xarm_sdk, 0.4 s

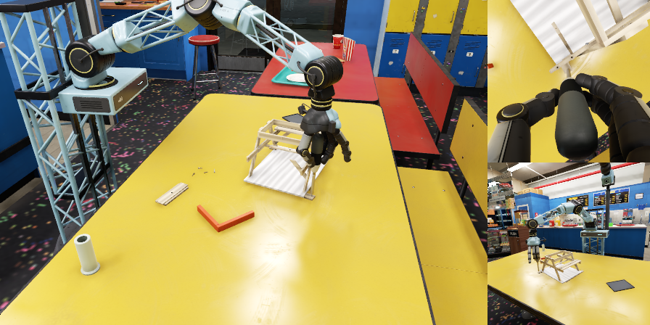R 906 -275 154, 2 1 -100, 83 55 3, 24, tips 0 -22 175, 30 19 177, 0 25 178, -30 95 176. Base. Camera 825 -1326 729, -12 86 -49, 99 14 -1
arm.set_servo_cartesian([906.1, -275.1, 154.3, 178.5, 0.0, 123.6])
arm.set_gripper_position(132)
arm.move_thumb(0.0, -21.7, 175.4)
arm.move_index(30.3, 18.6, 177.4)
arm.move_middle(0.0, 25.3, 177.7)
arm.move_ring(-30.3, 94.6, 176.2)
base.move(0.0, 0.0, 0.0)

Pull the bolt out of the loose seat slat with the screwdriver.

arm.set_servo_cartesian([900.0, -275.1, 156.5, 178.6, 0.1, 87.5])
arm.set_gripper_position(51)
arm.move_thumb(0.0, 1.6, 165.8)
arm.move_index(30.3, -0.6, 169.3)
arm.move_middle(0.0, 4.9, 170.7)
base.move(0.0, 0.1, 0.0)
